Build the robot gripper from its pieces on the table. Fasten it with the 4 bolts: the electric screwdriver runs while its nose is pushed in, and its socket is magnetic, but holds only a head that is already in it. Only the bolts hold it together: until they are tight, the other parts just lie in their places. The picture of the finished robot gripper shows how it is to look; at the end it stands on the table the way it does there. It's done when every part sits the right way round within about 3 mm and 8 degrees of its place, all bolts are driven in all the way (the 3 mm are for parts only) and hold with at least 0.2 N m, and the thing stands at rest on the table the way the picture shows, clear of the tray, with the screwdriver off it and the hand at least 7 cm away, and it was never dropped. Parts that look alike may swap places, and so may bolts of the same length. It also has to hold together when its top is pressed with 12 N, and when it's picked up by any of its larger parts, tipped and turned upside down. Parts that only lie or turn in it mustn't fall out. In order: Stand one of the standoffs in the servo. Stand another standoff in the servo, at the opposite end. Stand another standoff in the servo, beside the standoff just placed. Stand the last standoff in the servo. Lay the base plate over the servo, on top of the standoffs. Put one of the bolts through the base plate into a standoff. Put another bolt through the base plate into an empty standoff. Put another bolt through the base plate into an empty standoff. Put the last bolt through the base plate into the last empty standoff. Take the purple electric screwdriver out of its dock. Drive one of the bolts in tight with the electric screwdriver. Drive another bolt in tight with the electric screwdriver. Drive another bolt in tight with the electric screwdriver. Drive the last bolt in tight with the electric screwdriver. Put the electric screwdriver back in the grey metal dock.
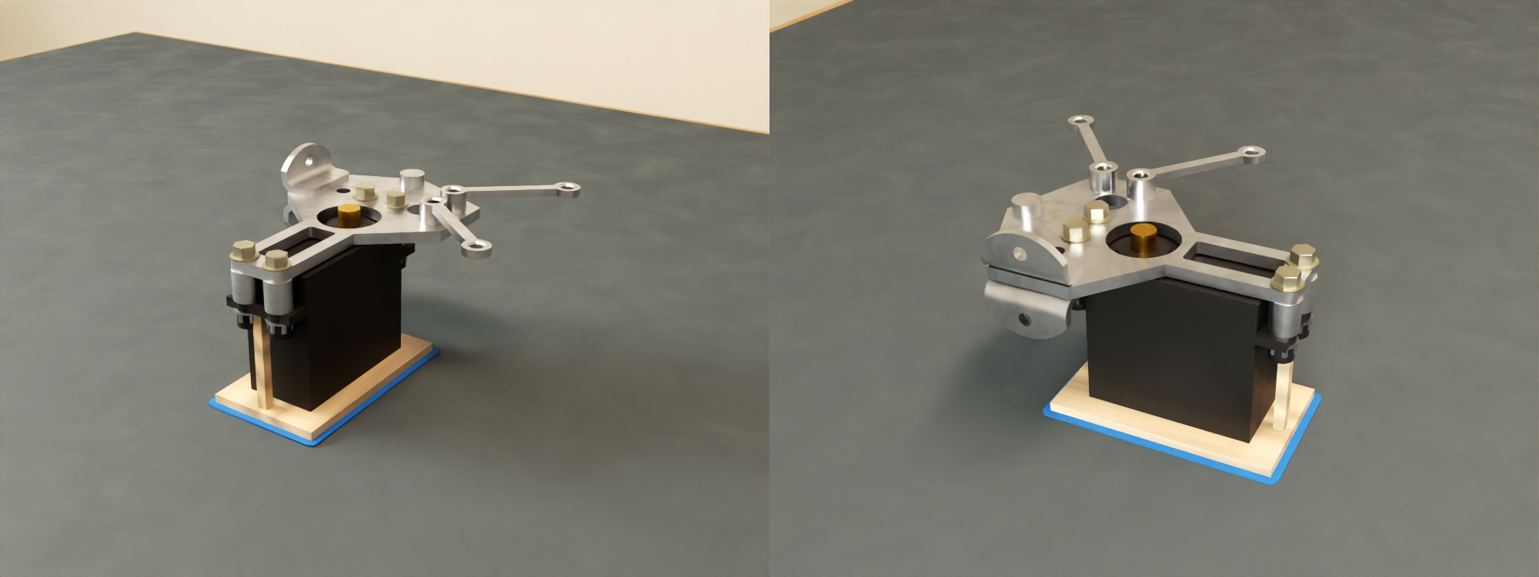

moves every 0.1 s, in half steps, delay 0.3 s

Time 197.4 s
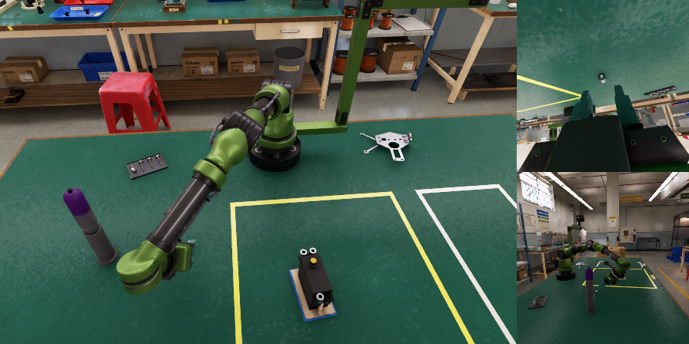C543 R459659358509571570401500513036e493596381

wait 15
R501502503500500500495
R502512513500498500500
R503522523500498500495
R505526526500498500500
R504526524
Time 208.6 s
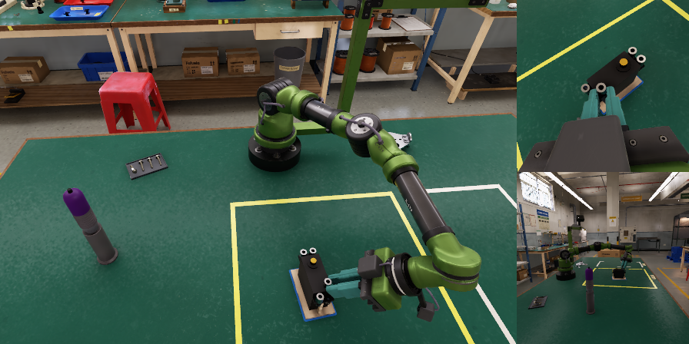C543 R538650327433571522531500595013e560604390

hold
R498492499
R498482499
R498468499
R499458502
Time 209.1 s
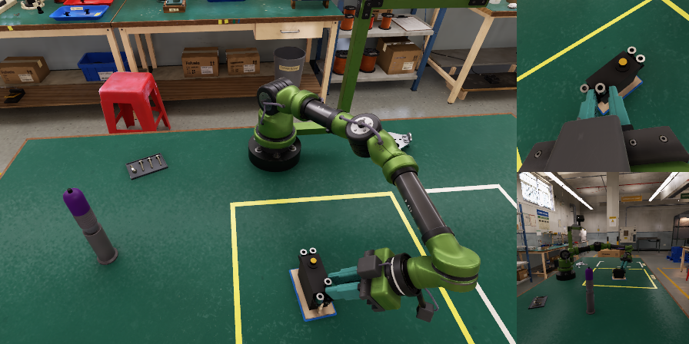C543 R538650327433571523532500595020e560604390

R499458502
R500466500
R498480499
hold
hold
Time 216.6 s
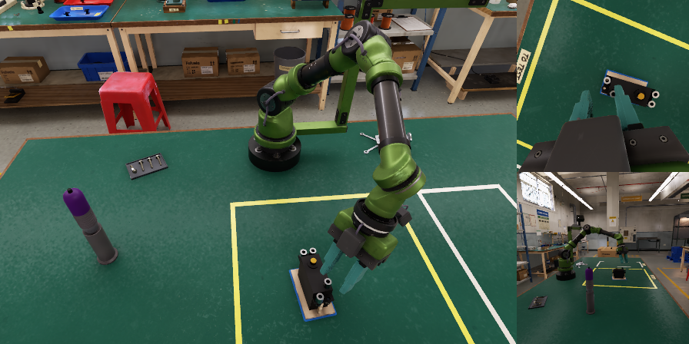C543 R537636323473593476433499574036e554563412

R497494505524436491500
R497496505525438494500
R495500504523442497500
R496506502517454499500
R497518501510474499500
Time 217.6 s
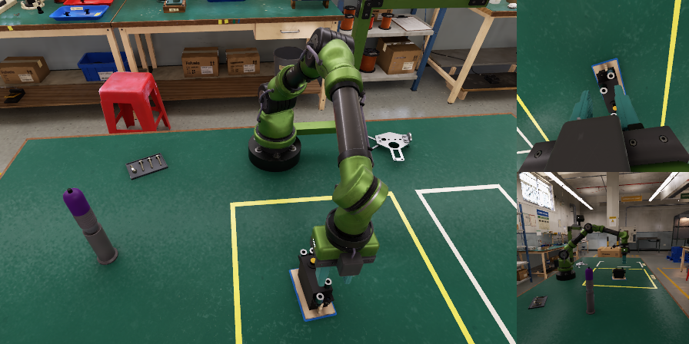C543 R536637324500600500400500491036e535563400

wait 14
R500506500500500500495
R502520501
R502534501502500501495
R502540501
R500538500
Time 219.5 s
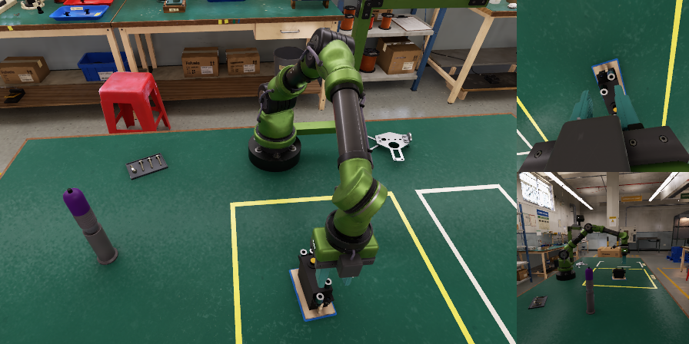C543 R536638324500600500400500491036e536563400

R500528500498500499495e509508496
R499520502
hold
hold
R500500500500500500495
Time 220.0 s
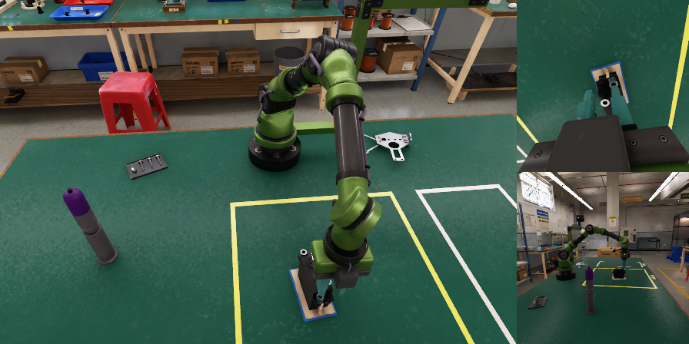C543 R536647324500600500400500491026e537565398

hold
R500500500500500500495
hold
R500500500500500500495
hold
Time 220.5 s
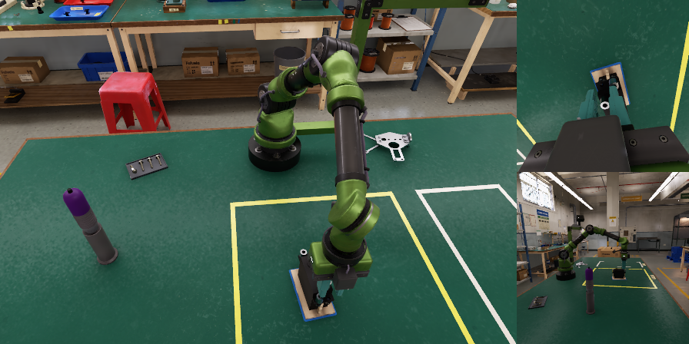C543 R536648325500600500400500491021e538565398

R500500500500500500496
hold
R500500500500500500496
R498500499500500500504
hold
R500500500
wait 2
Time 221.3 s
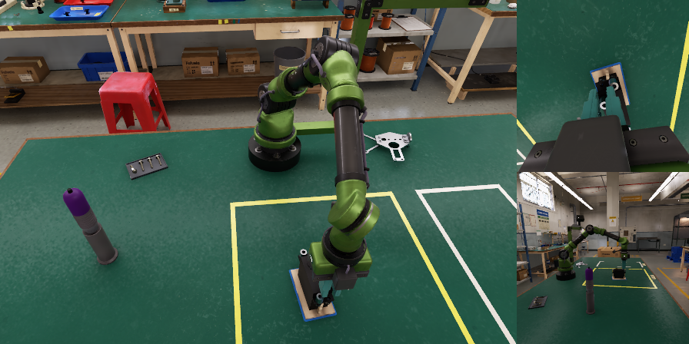C543 R536648324500600500400500491013e537565398

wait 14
R500498500
R501490498
R501480498500498500500
R501470498500492500500
R502466497500484500500
R504478493500466500500
R507494488500446500500
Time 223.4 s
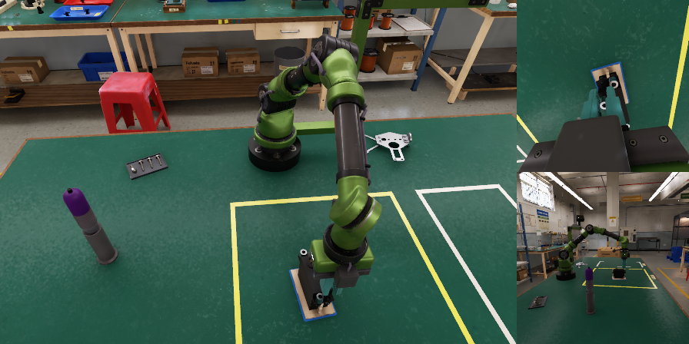C543 R536645324500600500401500488013e537565399

R507506485500436500500
R507512485500436500500
R504520489500452500500
R504526493500474500500
R501520498500490500500
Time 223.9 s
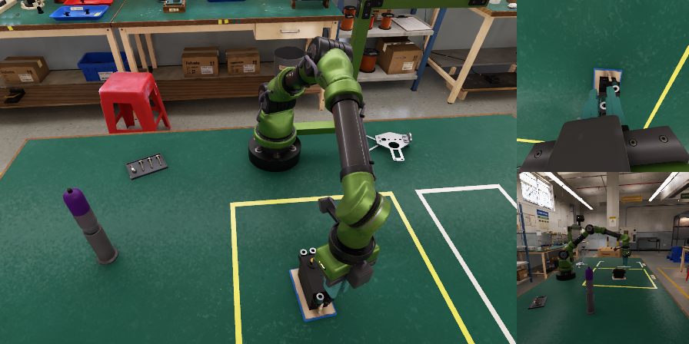C543 R538643322500600500413500450013e535565397

hold
R500502500
hold
hold
hold
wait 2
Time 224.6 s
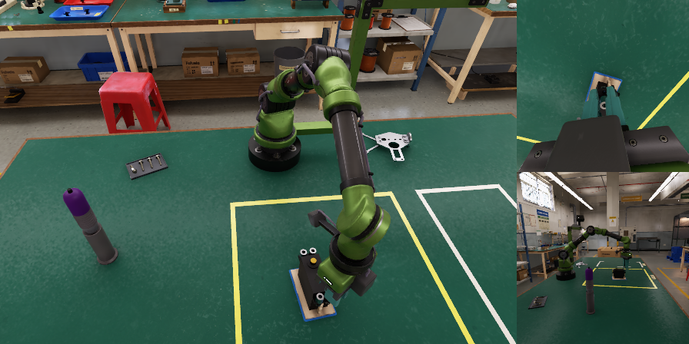C543 R538647320500600500424500435013e534568395

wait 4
R500504500
R503516499
R503526499
R503526499
R500518500
hold
R498502499
hold
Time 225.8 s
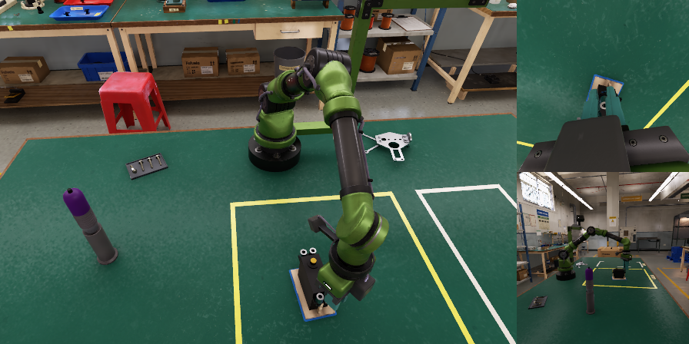C543 R539651320500600500424500435013e534569394

hold
R500500500
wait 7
R500500500500498500515
R500500500500498500507
R500500500500500500500
hold
hold
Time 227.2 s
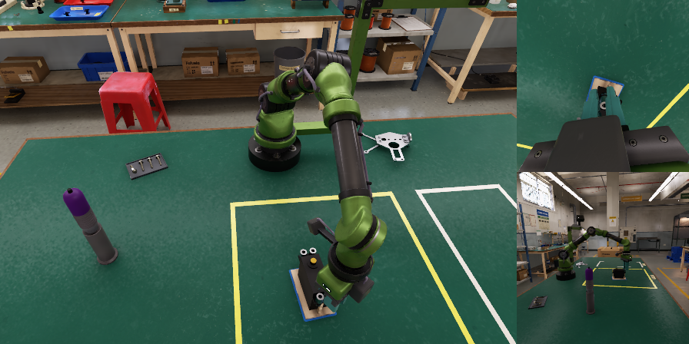C543 R538652320500600500424500435013e534569393

hold
hold
R500492500
R501482503
R499468502
R500458500
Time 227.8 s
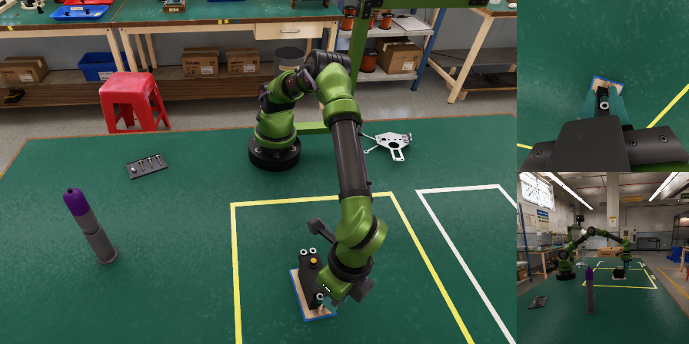C543 R538652320500600501424500435020e534569394

R498458499
R500468500
R500482500
hold
hold
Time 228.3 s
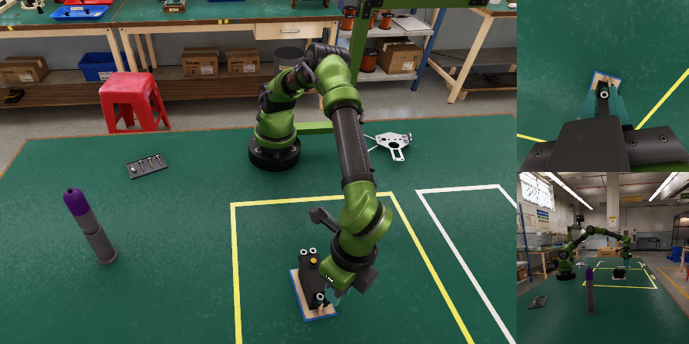C543 R538643320500600500424500435020e533566396

hold
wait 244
R513500513502502501500
R531500530503506502536
R550502549508510502500
R563504566511512504500
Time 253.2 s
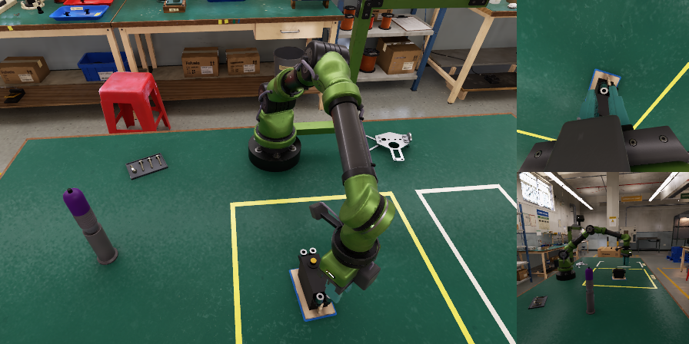C543 R538642320500600500424500435020e533566396

R570502577514514504500
R570500585514516504500
R567500590514516504500e533478543
R567504594514516504500
R564506595515516502500
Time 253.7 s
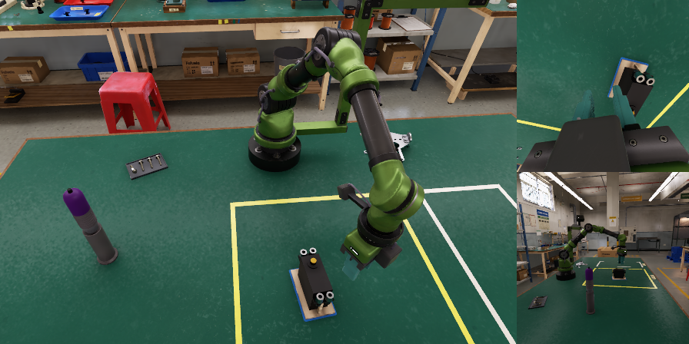C543 R552642335498600508418503442038e539561403

R561506597518516501500
R559506599518518501500
R556508601518518501500
R554508600518518501500
R555506599519518500500
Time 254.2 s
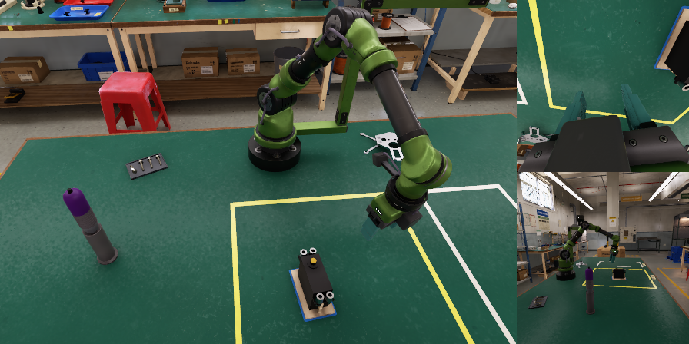C543 R570643362497597523410507457056e546555416

R554506600519518500500
R553506602520518498500
R553508602520520498500e510492530
R556508601521520496500
R553512602519518495500
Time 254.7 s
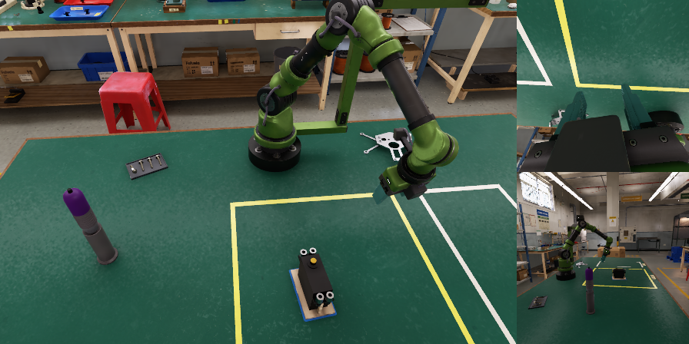C543 R584645389502592538404512475056e548552424

R551518601519518495500e500496512
R549520602519518495500
R547520601518518494500e498498503
R544526597515514495500
R537534585512512496500e510508495
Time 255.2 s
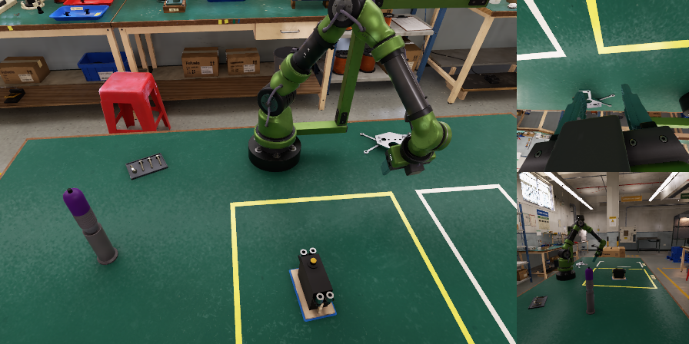C543 R597648414511585552402517493056e550551429

R525536567508508495500
R516532540
R509522520
R504510505500500500500
hold
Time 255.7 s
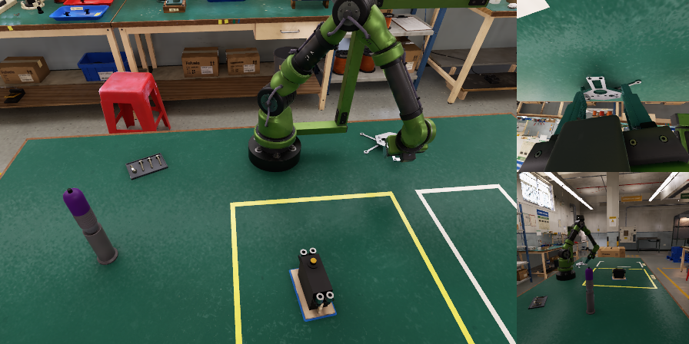C543 R607657439522577560403521508056e553553429

hold
hold
hold
hold
hold
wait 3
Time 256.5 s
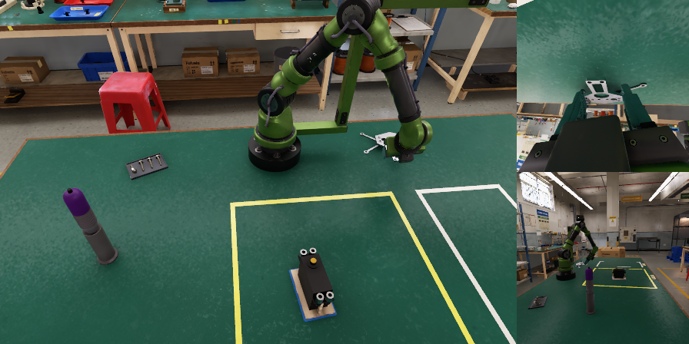C543 R608659440522577560403521508056e554553429

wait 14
R501500503500500500490
R510508511500502500500
R520516521
R523526528500502500500e516516489
R518530527
R511526521500502500500
R506518513e508510491
R503510507
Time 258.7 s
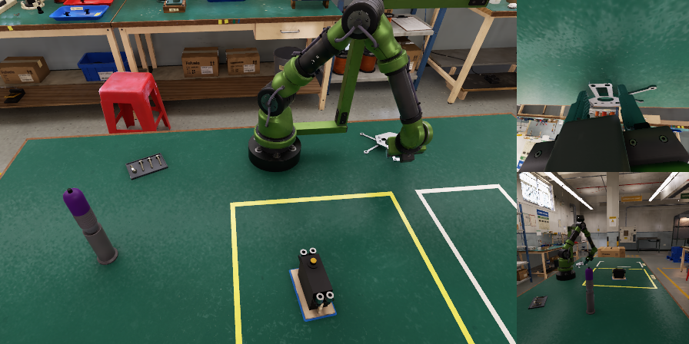C543 R612664446522577560403521509046e557556427

hold
hold
R500500500500500500460
R500500500500500500460
R500500500500500500460
R500500500500500500460
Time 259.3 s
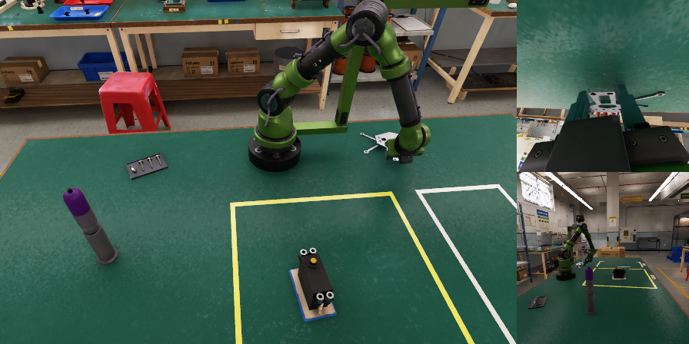C543 R613666447523577560403521509046e559558426

R500500500500500500490
R500500500500500500490
R500500500500500500490
hold
hold
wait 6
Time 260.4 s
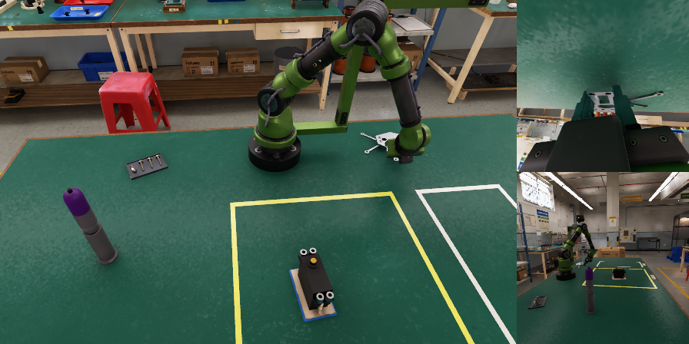C543 R613666447522577560403521509032e559558426

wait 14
R500498500
R500490500
R499476497
R499454497501502498500
R498436496
R489428479499518502500
R476430455495538504500
R462440435493554508500
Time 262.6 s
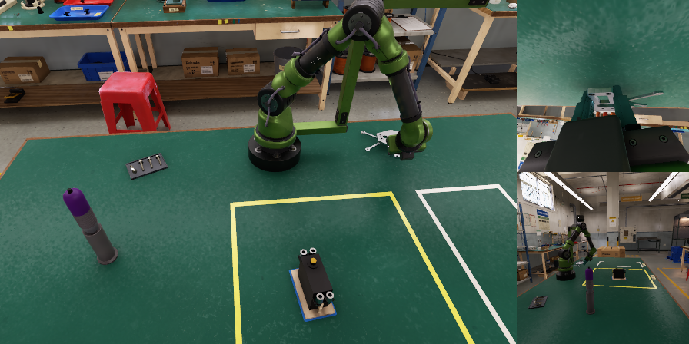C543 R613660447523577559403522510032e553553429

R453452423488564512500
R446462416486568520500
R438468413485570526500
R435472414485566533500
R437474418485562540500
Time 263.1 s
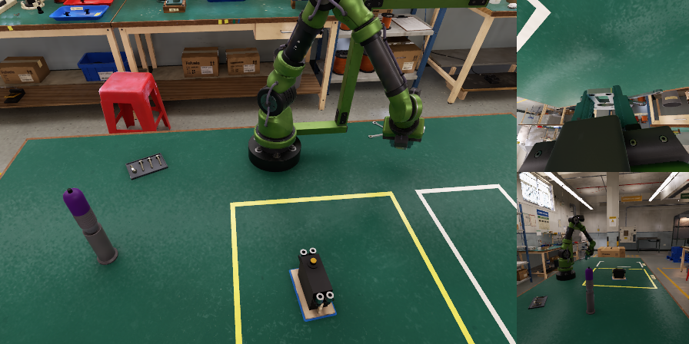C543 R606645434538582543412518543032e537543438

R444478419487556548500
R446482419489552554500
R448486415493544559500
R450486412498536562500
R450488412503528565500
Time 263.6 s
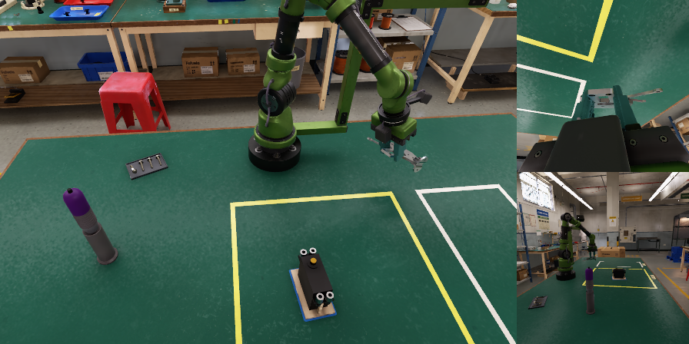C543 R590637412524597510447505585032e524539446

R451492415508520568500
R453496416512510570500
R455500417513504568500
R454510421515498565500
R455520428516494559500
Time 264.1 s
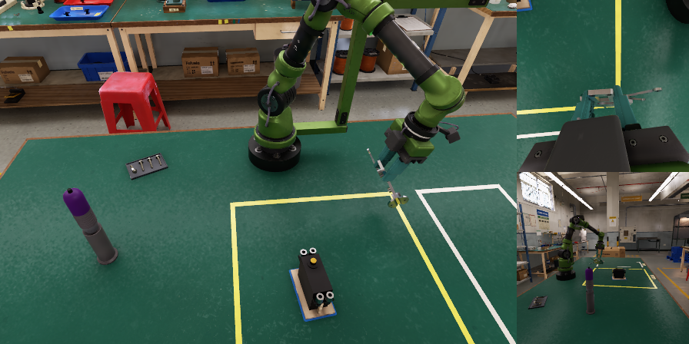C543 R575634387464593510481482596032e549550429

R467534450512492542500
R483548474505494522500
R493544491e510526480
R498530499
R500514500
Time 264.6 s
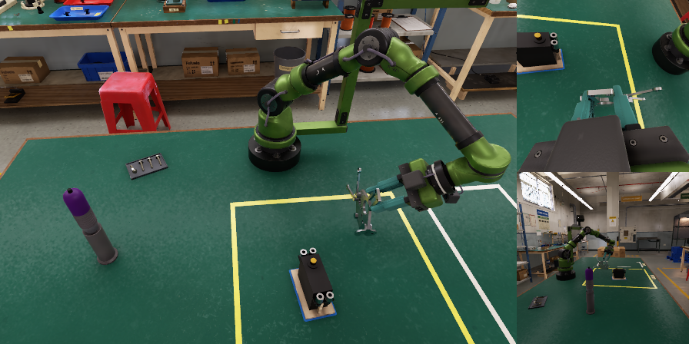C543 R565639370424562517491465593032e566571415

hold
hold
hold
hold
hold
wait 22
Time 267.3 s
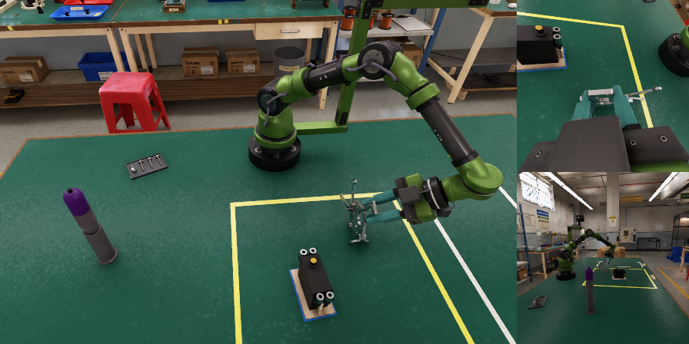C543 R564644369423561516491465593032e566572414

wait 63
R499504502501500498500
R495504501501500494500
R493502500503500490500
R493502500503500490500
R493502500501500491500
R493502500501500491500
R496502500501500494500
hold
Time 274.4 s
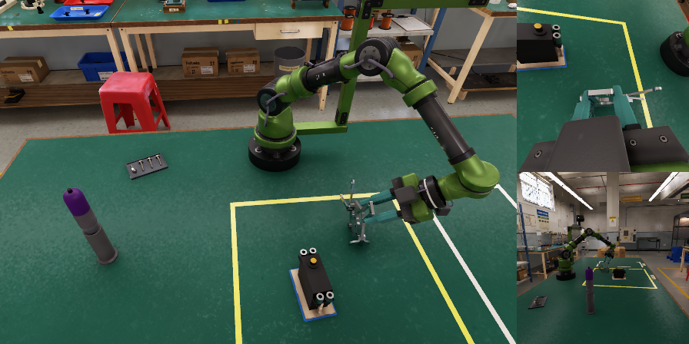C543 R563644369426566517489464593032e563569414

hold
hold
hold
hold
hold
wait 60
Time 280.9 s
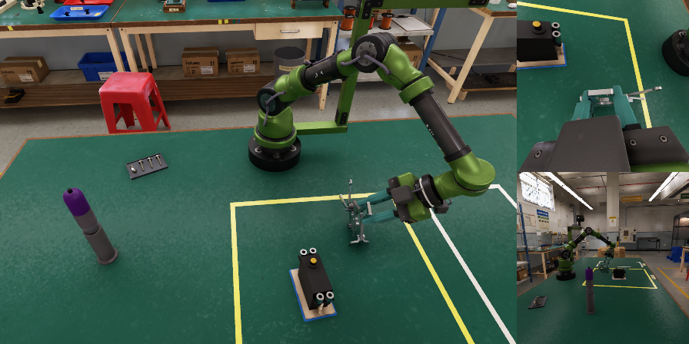C543 R562644369428568517488464593032e562568414

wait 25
R500500500500500500522
hold
hold
hold
hold
R500500500
hold
R505496499
R514488497
R526474492
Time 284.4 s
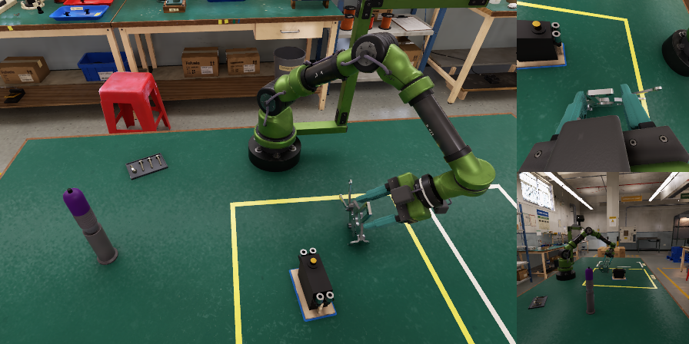C543 R562644369428568517488464593054e562568413

R539460486
R536452491500504493500
R517446503502508480505
R491438515505516465500
R473430526507522450500
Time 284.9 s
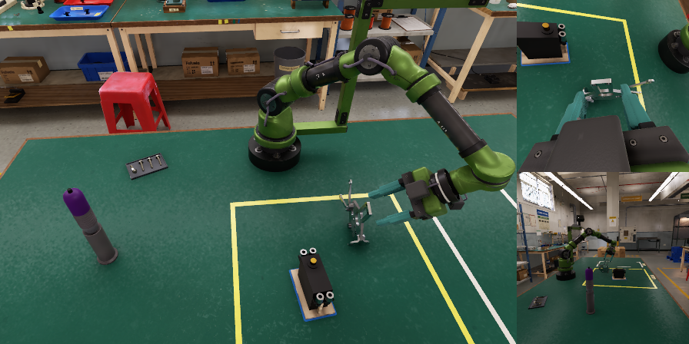C543 R568638367429568517488464593054e564570414

R463428531506526440500
R458432535506528436496
R460442532507530434500
R465452528507530434500
R469468524507528434507
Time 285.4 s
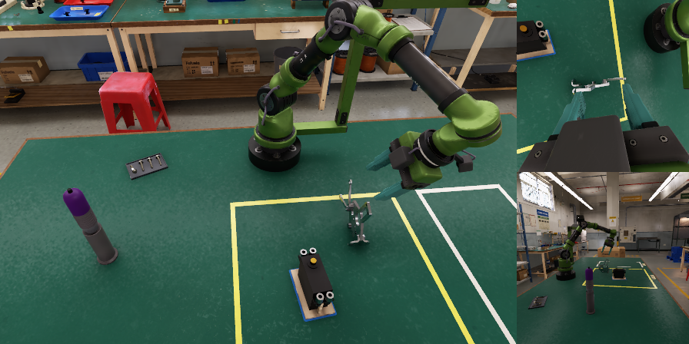C543 R563621373466589530490464593059e547554419

R471484520505528433500
R475500511505528433500
R477514503504530435500
R481530496504530435500
R486544489505528433500
